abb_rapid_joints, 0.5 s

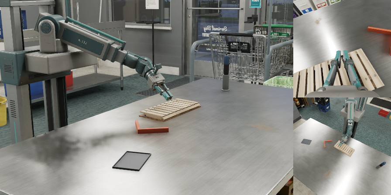R joints -29 67 22 22 -66 -40 -84, 640 173 97, 81 -22 -55, -34 -93 -12, 6. Torso joints 690. Base. Camera 1687 -1411 578, -58 78 -25, 81 59 -1
MoveAbsJ [-28.8,66.8,22.2,22.2,-65.5,-40.0,-84.3], vmax, fine, tool0;
g_MoveTo 6.2;
Set_torso [690.0];
Set_base [0.0,0.0,0.0];

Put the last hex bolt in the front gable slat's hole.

MoveAbsJ [-46.8,62.2,47.5,47.5,-84.7,-56.8,-65.2], vmax, fine, tool0;
g_MoveTo 5.7;
